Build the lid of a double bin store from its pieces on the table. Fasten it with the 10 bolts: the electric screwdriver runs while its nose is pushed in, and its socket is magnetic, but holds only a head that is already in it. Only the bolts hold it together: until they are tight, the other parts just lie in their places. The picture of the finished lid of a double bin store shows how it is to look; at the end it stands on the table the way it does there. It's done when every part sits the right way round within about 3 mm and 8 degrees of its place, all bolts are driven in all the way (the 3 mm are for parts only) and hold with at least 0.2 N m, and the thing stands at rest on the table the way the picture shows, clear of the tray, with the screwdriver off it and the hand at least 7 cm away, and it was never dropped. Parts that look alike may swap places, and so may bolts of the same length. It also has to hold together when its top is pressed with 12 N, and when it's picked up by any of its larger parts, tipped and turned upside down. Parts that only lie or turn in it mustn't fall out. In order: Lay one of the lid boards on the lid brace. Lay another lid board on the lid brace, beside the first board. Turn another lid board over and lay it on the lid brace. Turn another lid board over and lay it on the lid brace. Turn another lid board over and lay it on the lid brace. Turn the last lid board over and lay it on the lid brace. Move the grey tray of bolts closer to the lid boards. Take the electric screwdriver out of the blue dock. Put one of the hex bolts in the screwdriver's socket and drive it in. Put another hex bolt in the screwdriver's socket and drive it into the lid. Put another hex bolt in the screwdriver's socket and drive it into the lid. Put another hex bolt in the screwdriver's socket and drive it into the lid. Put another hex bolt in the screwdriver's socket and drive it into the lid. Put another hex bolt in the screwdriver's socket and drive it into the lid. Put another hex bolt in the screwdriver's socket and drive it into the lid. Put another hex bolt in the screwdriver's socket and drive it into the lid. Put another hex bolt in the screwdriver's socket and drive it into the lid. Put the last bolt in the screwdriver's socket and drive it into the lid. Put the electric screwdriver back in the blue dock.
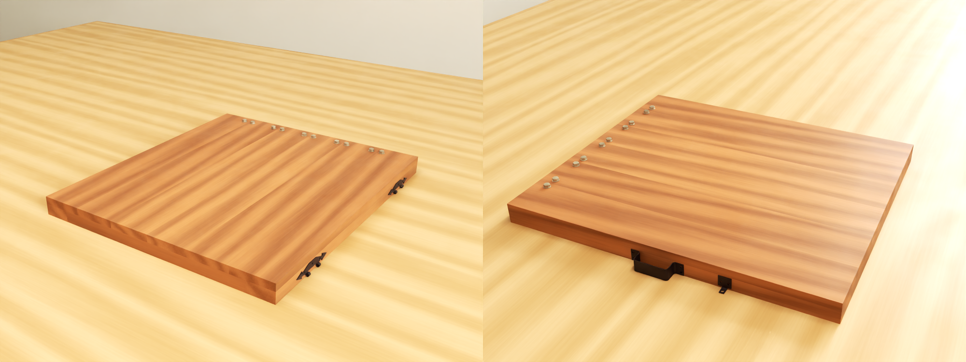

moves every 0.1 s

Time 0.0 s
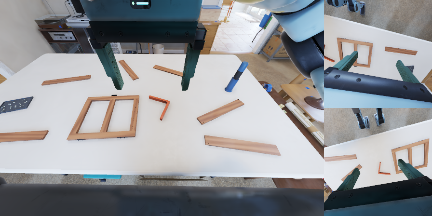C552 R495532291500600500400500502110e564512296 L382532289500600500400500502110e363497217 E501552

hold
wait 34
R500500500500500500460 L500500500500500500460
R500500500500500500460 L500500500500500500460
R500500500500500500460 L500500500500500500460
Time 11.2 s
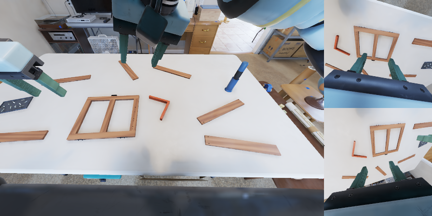C552 R486532317462587533409470472062e576514296 L424550306501598521400500502062e362525257 E501552

R495491534521489509500e520505498
R497488534524488508500e520504496
R499487534526487506500e521506496
R501482532528487504500e521506495
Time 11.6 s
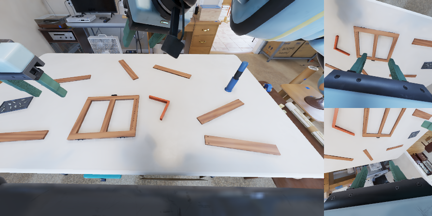C552 R484527333446566553419477445062e585517294 L424550306501598521400500502062e362526257 E501552

R503478529531486503500e523505494
R505481525533486501500e524508494
R507477520535485499500
R508481515536485497500e524509491
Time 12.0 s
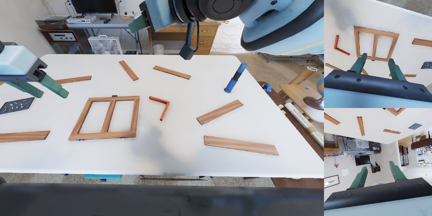C552 R487518343432535565435512425062e595521292 L424552306501598521400500502062e362525256 E501552

R509480509538486495500
R508475501541486493500e523505489
R506461491548485491500
R504455480553485489500
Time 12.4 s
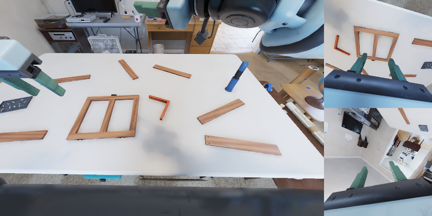C552 R490502341420501560456568441062e605520286 L424549306501598521400500502062e363525256 E501552

R504456471556486488500
R505463464556487487500
R506473459557489486500
R507484455558489485500
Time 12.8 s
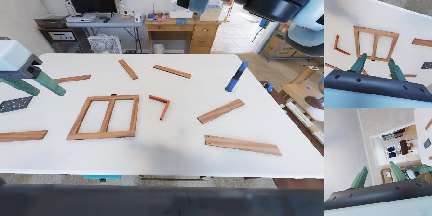C552 R492488324408478533481598512062e612519281 L424549306501598521400500502062e363525257 E501552

R508495454557489485500
R509506454557490485500
R511517456556490484500e515500487
R514525461555489483500
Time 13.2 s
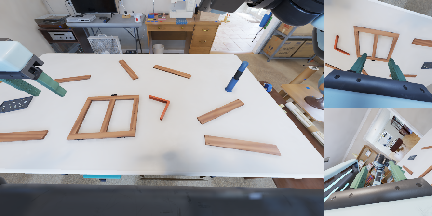C552 R497493305401489501495556582062e619521276 L424550306501598521400500502062e362526257 E501552

R517533466553488483500
R520541472550487482500e512500487
R524544479548486481500
R528546485546485480500
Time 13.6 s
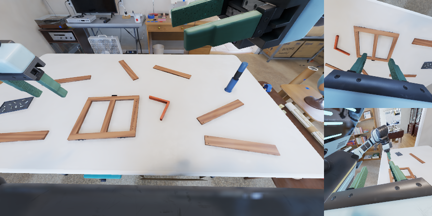C552 R506512294404523485482487597062e625521269 L424551306501598521400500502062e362525256 E501552

R532547492542485479500
R535546498539485479500
R538543502536484478500e509498486
R542540505533484477500 Le501500501
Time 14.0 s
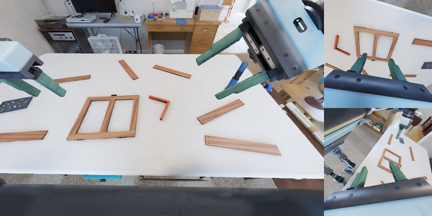C552 R523530293421561489450447569062e629520263 L424550306501598520400500502062e362524256 E501552

R544534508529485477500e508500488
R545529510525486477500
R545527511521487477500
R544521510519488478500
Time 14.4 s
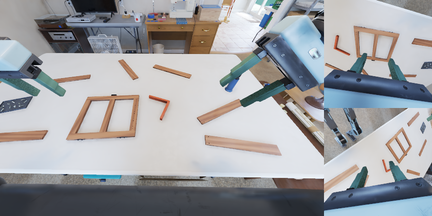C552 R543543297448585502421450535062e633521258 L424549306501598521400500502062e363525256 E501552

R543517509516488479500
R542513509513490480500
R540509508510491481500
R536507507508492482500
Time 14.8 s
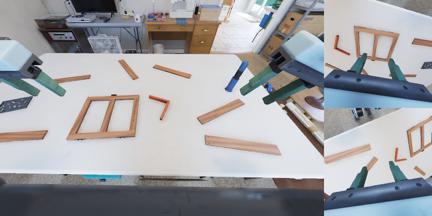C552 R561549301474596513405472514062e636522253 L424550306501598521400500502062e363525256 E501552

R532504506507494484500
R529502504505495486500
R525501502504496488500
R521501502503496490500
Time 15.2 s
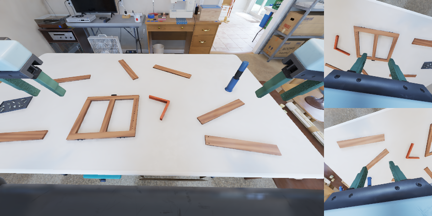C552 R574550302492598519401491505062e637523251 L424550306501598521400500502062e363525256 E501552

R516500501502497492500
R512500501501498494500
R508500501501499495500
R504500500
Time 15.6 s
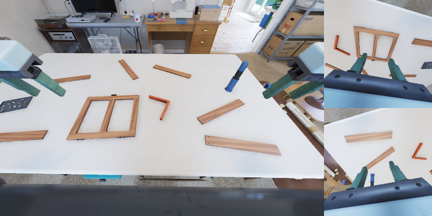C552 R579550302500598521400500502062e637523250 L424550306501598521400500502062e363525256 E501552

hold
hold
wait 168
B500499500
B501495500
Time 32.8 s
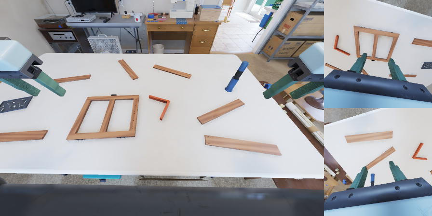C552 R579549302501598521400500502062e638523250 L424550306501598521400500502062e363525256 E501552

B503489500
B505484500
L502500501500500501500 B506479500
B507474500
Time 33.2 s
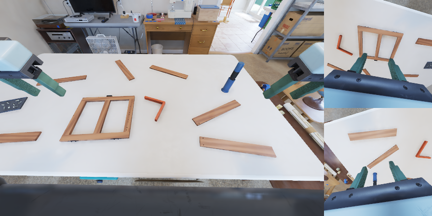C552 R579549302501598521400500502062e636523249 L424550306500598521400500502062e361525256 E501552

B508471500
B509468500
B510466500
B510465501
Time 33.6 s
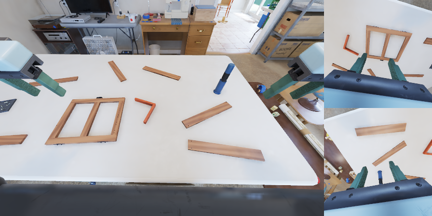C552 R579550302501598521400500502062e636523249 L424550306500598521400500502062e361525256 E501552

B510465501
B509465500
B509467500
R500500500 B509469500
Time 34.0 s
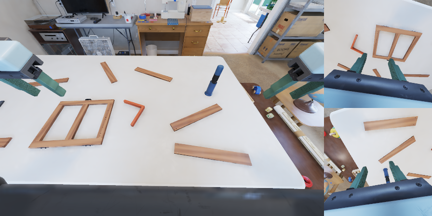C552 R579550302500598521400500502062e636523249 L424550306500598521400500502062e361525256 E501552

B508472500
B507475500
B505480500
B504485500
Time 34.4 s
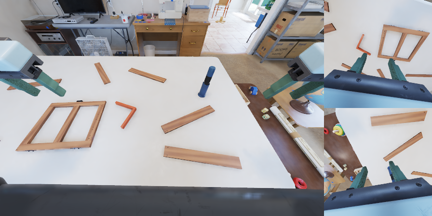C552 R579550302500598521400500502062e636523249 L424550306500598521400500502062e361525256 E501552

B503490500
hold
hold
hold
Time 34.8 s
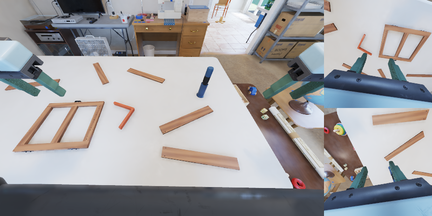C552 R579550302500598521400500502062e638523250 L424550306500598521400500502062e363525257 E501552

hold
hold
hold
hold
hold
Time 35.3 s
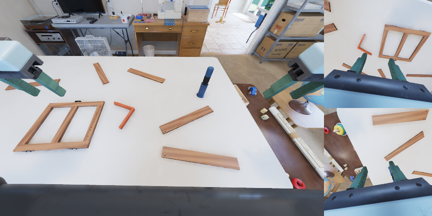C552 R579550302500598521400500502062e637523250 L424550306500598521400500502062e363525257 E501552

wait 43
L502501499500501500500
L510506498500503501500
L520511496499507502500
L531516494498512502500
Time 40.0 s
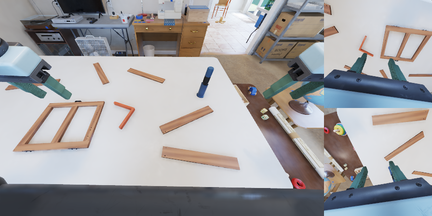C552 R579550302501598521400500502062e638523250 L428552305500598520400498508062e364525260 E501552

L539520492498516503500
L543523490498520504500
L544525489497524504500e524499532
L543526489496526504500
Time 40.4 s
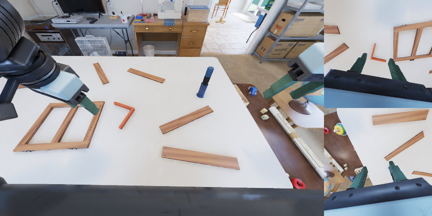C552 R579550302501598521400500502062e637523250 L446562301500599517407494537062e373525273 E501552

L543525489496528504500
L544525491496529503500
L544525491496530503500
L544525491497531503500e540508529
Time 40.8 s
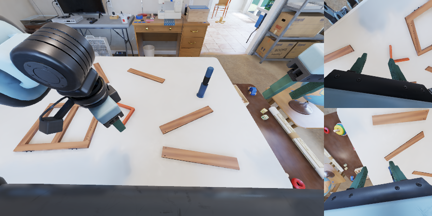C552 R579550303501598521400500502062e638523250 L466574296500599511433492574062e389528288 E501552

L544524490497531502500
L544524489496530502500
L544525489496528502500
L545525489497527501500
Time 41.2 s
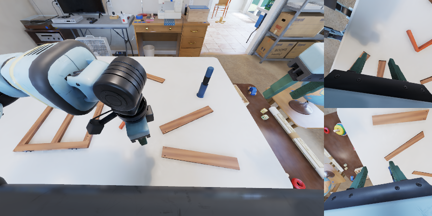C552 R579550302501598521400500502062e638523250 L485584291499600505473495596062e409533298 E501552

L545524489497525500500e546513513
L544524489497522500500
L541524491498519500500
L534525493499514499500
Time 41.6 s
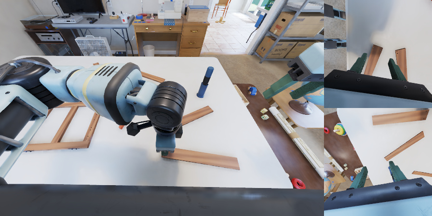C552 R579550302501598521400500502062e637523250 L505595286499600501508499600062e429540303 E501552

L524524495499509499500
L512520497
L503514499
hold
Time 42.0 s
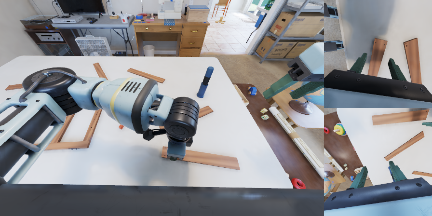C552 R579550302500598521400500502062e637523250 L511604285500600500516500599062e436545303 E501552

L499502501
L500500501
hold
hold
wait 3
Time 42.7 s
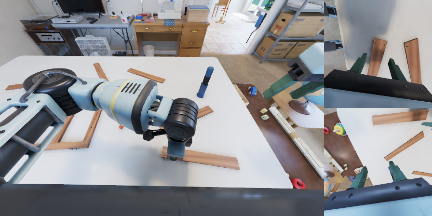C552 R579550302500598521400500502062e638523250 L511604285500600500516500599062e436546303 E501552

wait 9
L500501500500500500496
L502505499
L505511499
L509516499
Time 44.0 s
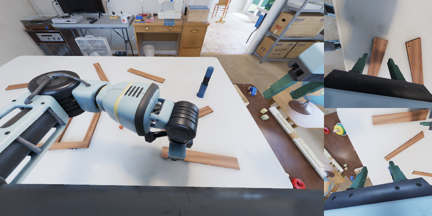C552 R579550302500598521400500502062e638523250 L513608285500600500516500599058e437547303 E501552

L511518499
L510518499e511506499
L507517499
L503513499
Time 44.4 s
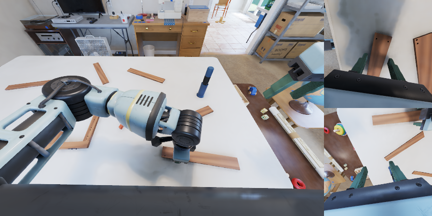C552 R579549302500598521400500502062e637523250 L516615284500600500516500599058e441550302 E501552

L501510500
L501506500
L500503500
hold
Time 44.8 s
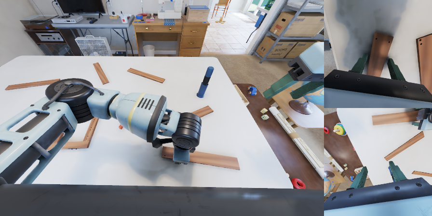C552 R579549302500598521400500502062e637523250 L517618284500600500516500599058e442552302 E501552

L500500500
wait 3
L500500500500500500494
hold
L500500500500500500494
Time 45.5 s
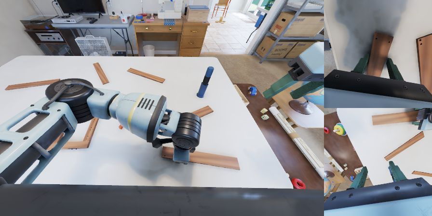C552 R579549302500598521400500502062e637523250 L517618284500600500516500599052e442552302 E501552

hold
L500500500500500500494
hold
hold
hold
L500500500500500500494
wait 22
E504500
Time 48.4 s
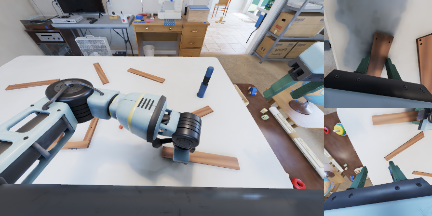C552 R579549302500598521400500502062e637523250 L517618284500600500516500599044e442552302 E501552

E524499
E554497
E586495
E604495
